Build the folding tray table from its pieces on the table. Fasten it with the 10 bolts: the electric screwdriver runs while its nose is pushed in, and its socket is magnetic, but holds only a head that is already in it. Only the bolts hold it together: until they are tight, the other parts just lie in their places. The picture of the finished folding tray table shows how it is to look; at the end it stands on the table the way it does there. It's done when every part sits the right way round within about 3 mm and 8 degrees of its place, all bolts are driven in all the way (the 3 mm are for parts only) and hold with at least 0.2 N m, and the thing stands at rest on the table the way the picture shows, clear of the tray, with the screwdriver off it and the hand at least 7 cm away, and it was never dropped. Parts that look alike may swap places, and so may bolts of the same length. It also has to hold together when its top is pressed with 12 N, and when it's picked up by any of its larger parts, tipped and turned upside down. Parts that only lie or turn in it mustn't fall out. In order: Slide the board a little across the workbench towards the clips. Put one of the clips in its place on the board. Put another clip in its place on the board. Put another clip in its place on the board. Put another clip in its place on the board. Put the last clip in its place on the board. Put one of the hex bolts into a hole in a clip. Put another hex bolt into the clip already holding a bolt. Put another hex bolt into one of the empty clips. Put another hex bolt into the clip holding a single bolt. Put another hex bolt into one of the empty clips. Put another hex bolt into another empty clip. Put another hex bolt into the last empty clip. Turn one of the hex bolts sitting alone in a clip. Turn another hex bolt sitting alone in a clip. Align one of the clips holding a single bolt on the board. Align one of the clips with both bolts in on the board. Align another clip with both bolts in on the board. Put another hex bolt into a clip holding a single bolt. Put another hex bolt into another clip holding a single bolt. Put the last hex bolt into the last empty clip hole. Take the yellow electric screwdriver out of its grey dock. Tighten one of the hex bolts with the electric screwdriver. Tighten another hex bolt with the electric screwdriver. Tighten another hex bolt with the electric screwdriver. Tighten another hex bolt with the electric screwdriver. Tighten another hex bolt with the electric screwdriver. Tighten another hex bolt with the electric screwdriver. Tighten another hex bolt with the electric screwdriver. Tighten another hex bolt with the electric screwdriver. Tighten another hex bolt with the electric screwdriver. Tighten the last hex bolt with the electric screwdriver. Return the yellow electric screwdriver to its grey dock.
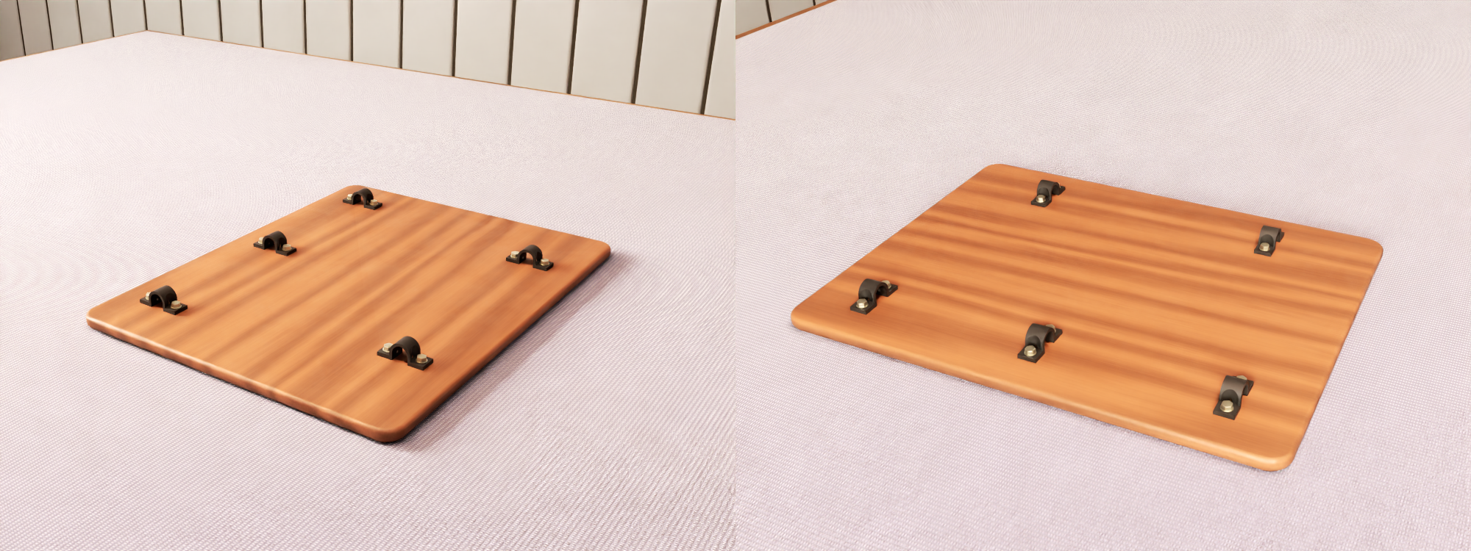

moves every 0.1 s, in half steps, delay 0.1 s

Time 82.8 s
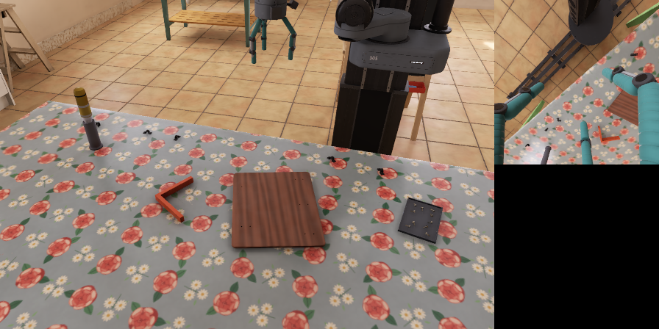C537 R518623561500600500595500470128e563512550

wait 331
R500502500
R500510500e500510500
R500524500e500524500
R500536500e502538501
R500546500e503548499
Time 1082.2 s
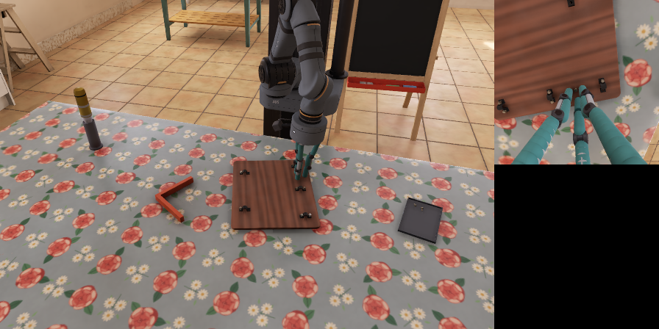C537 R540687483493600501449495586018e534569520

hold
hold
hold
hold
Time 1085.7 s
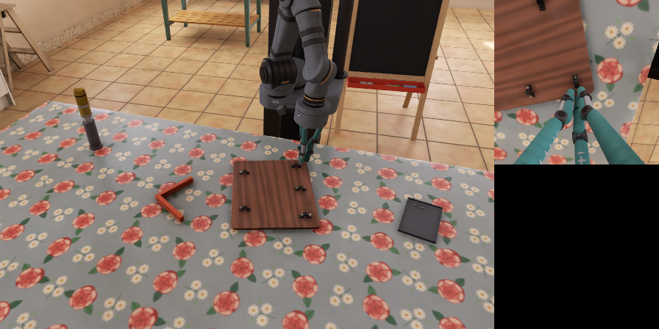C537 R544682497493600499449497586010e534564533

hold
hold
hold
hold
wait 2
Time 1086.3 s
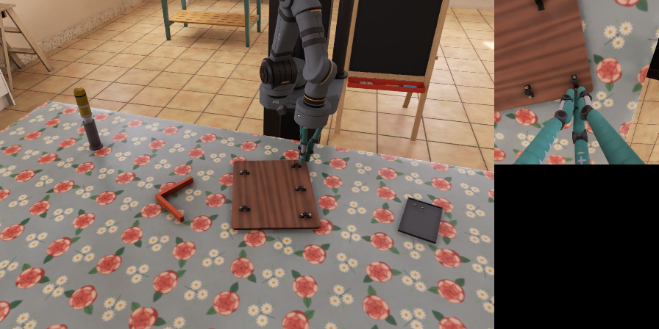C537 R544682497493600500449496586009e534564533

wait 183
R500504500
R500516500
R499524502499500502500
R499520502
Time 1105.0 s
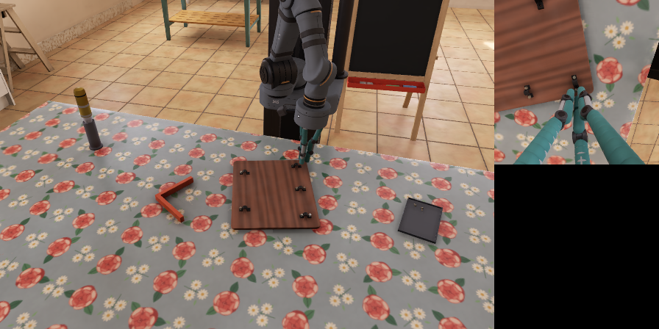C537 R544685497492600500449496586009e536565530

hold
hold
hold
hold
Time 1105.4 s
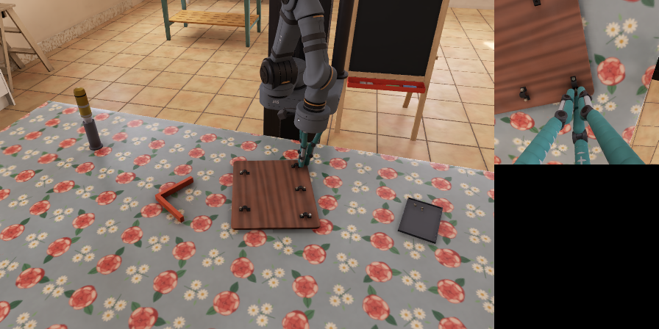C537 R544686498492600500449496586009e536565530

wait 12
R500504500
R500508500e498508499
hold
hold
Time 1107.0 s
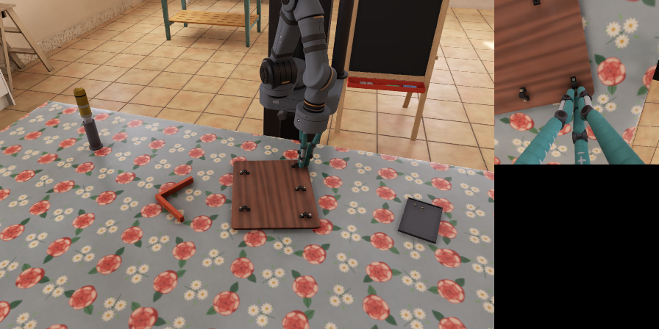C537 R544687498492600500449496586009e536566530

hold
hold
hold
hold
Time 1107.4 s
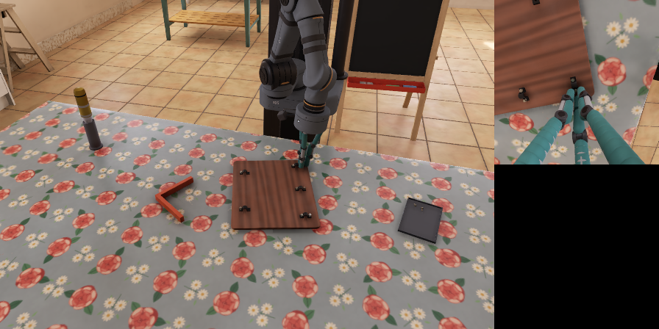C537 R544687498492600500449496586009e536566530

hold
hold
hold
hold
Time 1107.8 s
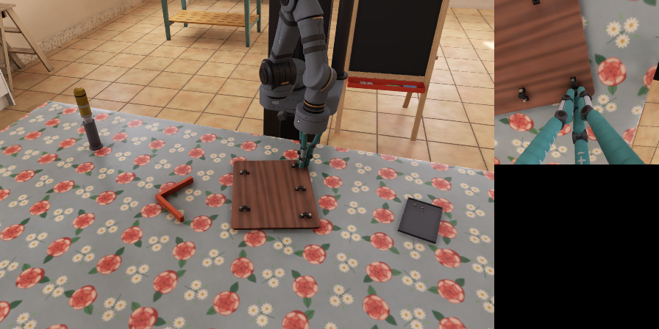C537 R544687498492600500449496586009e536566530

R500500500500500500508
hold
hold
hold
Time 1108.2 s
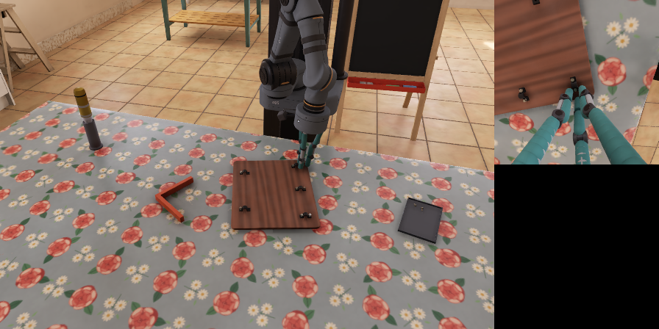C537 R544687498492600500449496586018e536566530

hold
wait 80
R500494500
R500484500
R498470499
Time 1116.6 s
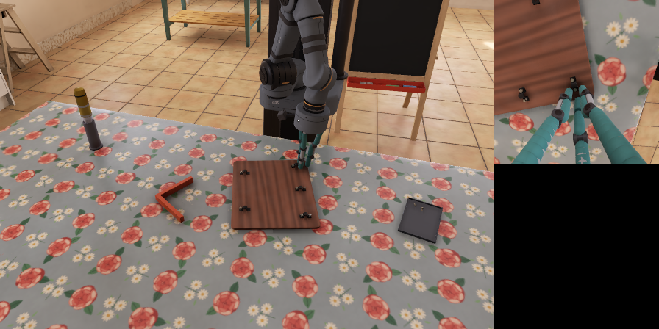C537 R544686497492600499449496586018e535565531

R498460499
R500462500
R502472501
R503484499
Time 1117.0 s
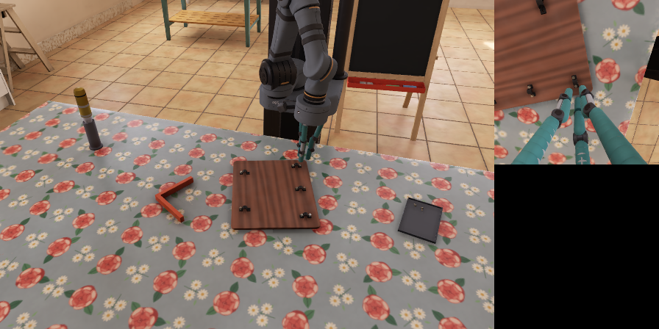C537 R544678497492600499449497586018e533563537

hold
R500500500
hold
hold
hold
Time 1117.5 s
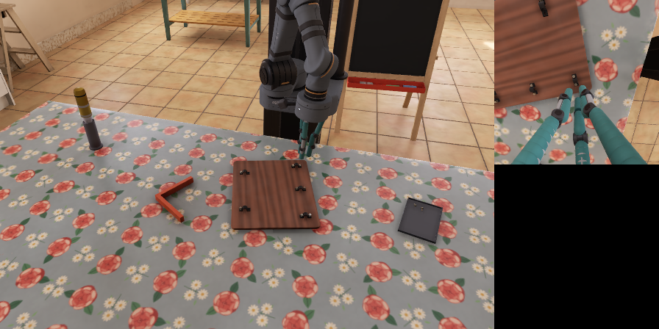C537 R544677497492600500449496586018e533563537

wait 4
B500504500
B500515500
B500529500
B500542500
B500552500
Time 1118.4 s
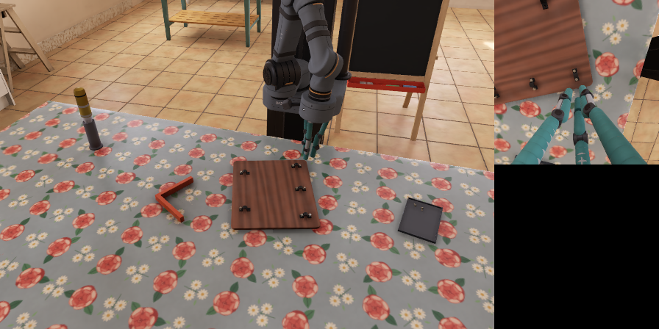C537 R554677494492600499449497586018e543563534

B500559500
B500561500
B500560500
B500555500
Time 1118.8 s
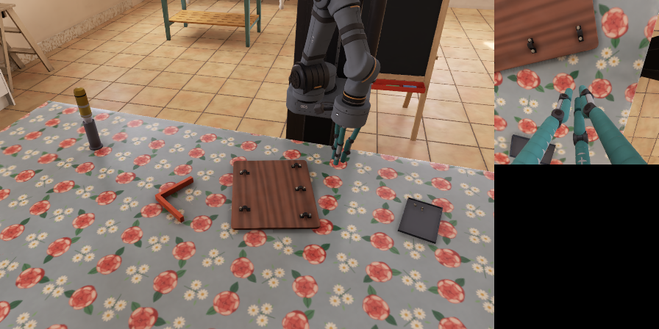C537 R579677486492600500449496586018e568563526

B500546500
B500534500
B500520500
hold
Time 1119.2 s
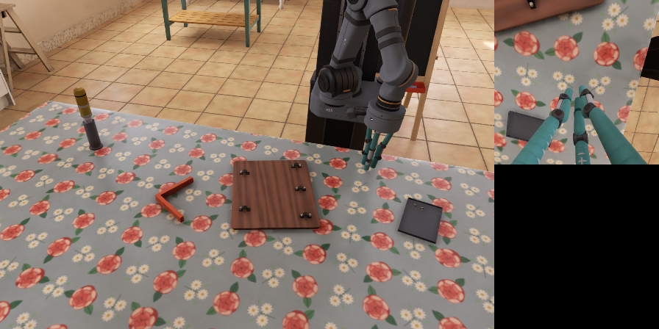C537 R594677481491600500449496586018e583563521

hold
hold
R500500500
hold
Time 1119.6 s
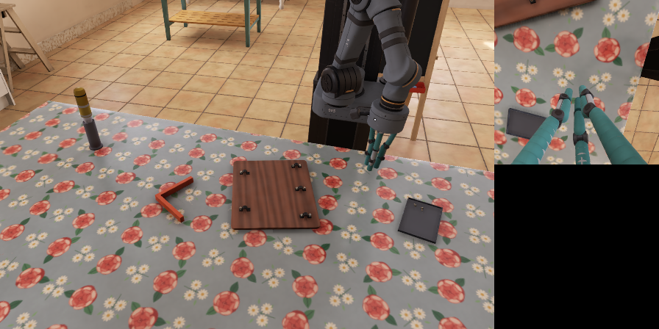C537 R594677482492600499449496586018e582563521

hold
hold
hold
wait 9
R500500500500500500497
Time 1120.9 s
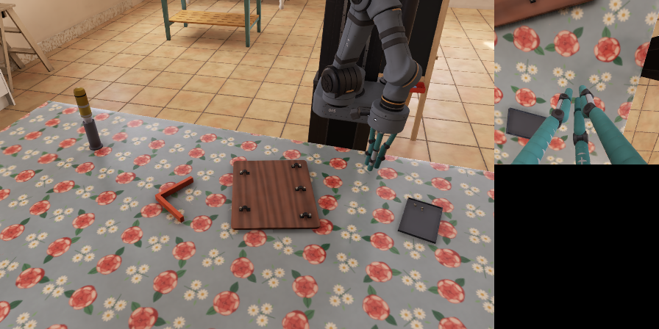C537 R594677481492600500449496586018e583563521

R507502492500506500500
R515504480501512498500
R533506462501524496500
R548510446499536496500
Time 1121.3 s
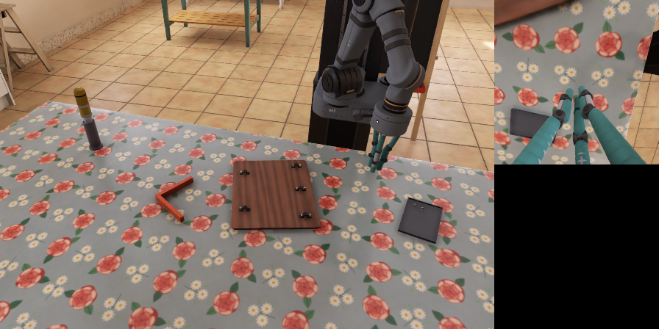C537 R599678476494600501461497592015e585565517

R561512431499546496500
R571514422500550494500
R573512422502552494500
R569510427502550494500
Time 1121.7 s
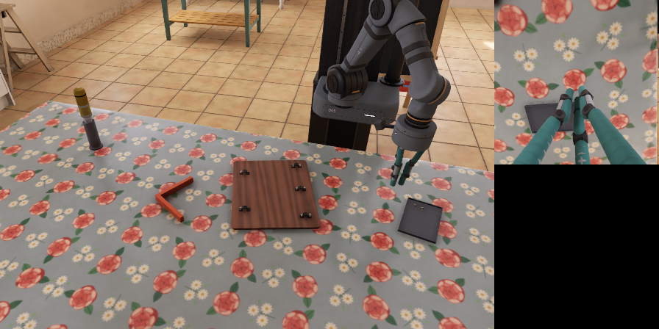C537 R612681462497600504493496600015e596571502

R561508440500544494500
R550506449499538496500
R535504461499526496500
R521506473499516497500
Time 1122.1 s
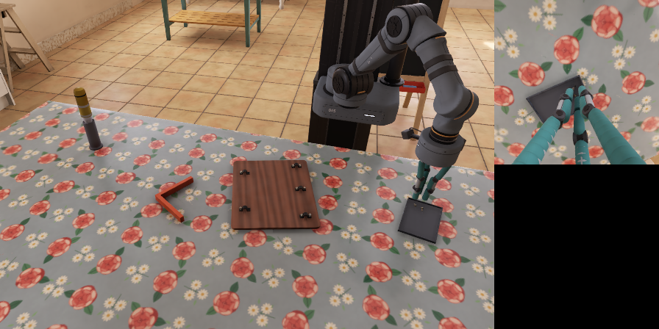C537 R624682450502600506522494597015e603578493

R509504486499508497500
hold
hold
R500500500500500500500
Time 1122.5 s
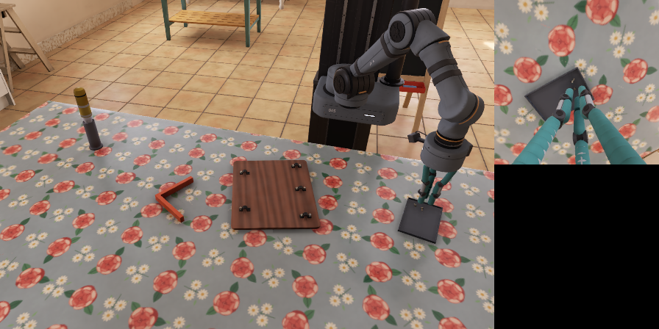C537 R625683449503600505524494597015e603579491

hold
hold
hold
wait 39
R500506500
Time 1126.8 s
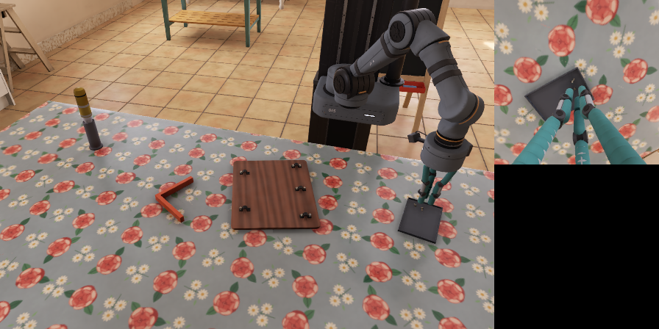C537 R625683449503600505524494597015e603579491

R500524500
R497540501499500502500
R497536501
hold
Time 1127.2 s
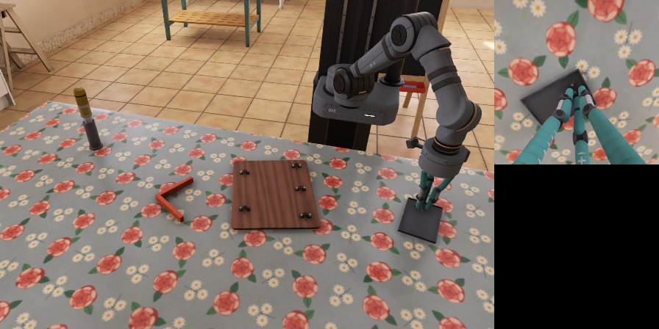C537 R624689449502600505524494597015e604581489

hold
hold
hold
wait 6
R501502504
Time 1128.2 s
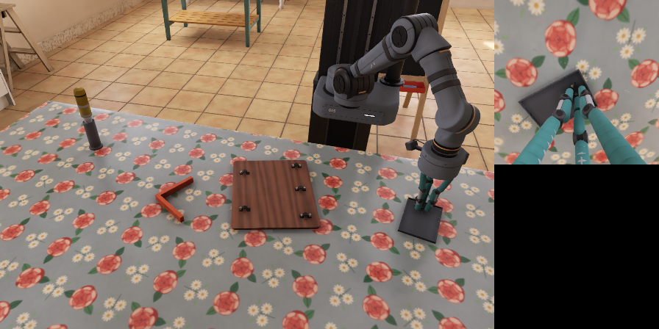C537 R624689449502600505524495597015e604581489

R502502507502500501500
R502500507
hold
hold
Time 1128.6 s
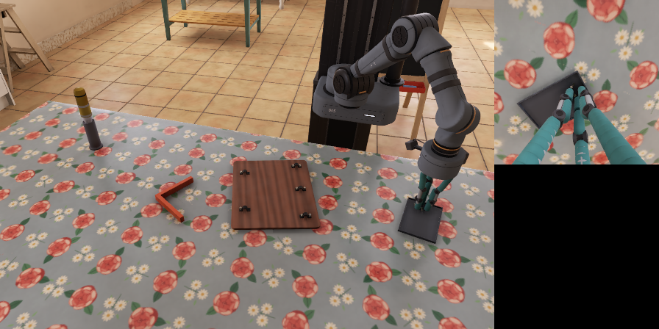C537 R625689450502600506524494597014e604581489

hold
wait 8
R502502501
hold
hold
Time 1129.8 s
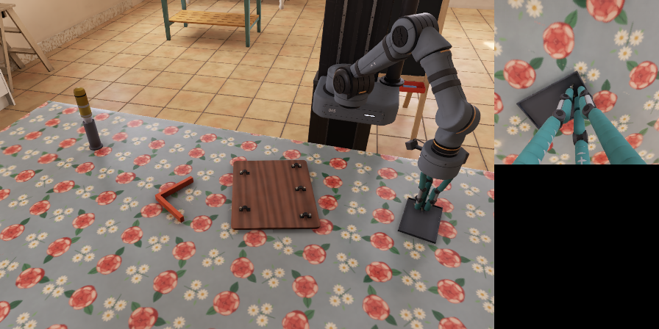C537 R625690450502600506524494597014e605581489

R500500500
hold
hold
hold
hold
hold
hold
R500502500
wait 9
R500502500
hold
hold
hold
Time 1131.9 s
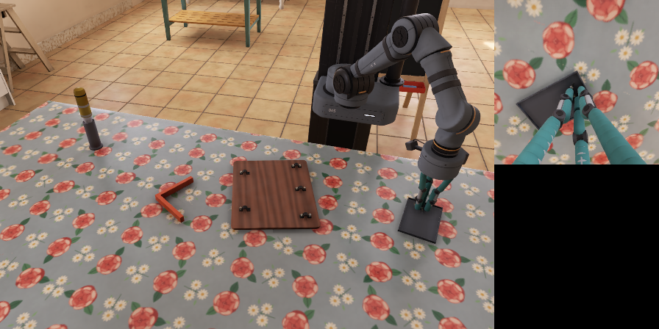C537 R625690450502600506524494597014e605581489

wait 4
R500502500500500500493
hold
hold
hold
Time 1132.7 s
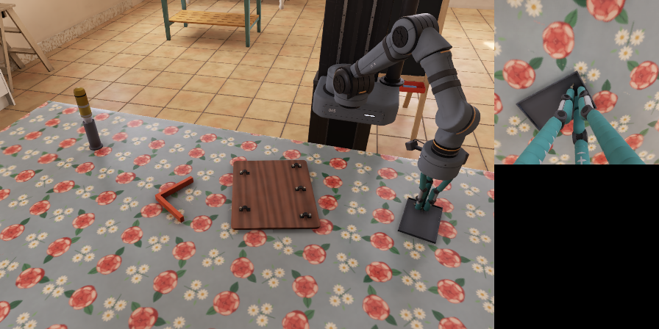C537 R625690450502600506524494597010e605581489

hold
hold
hold
hold
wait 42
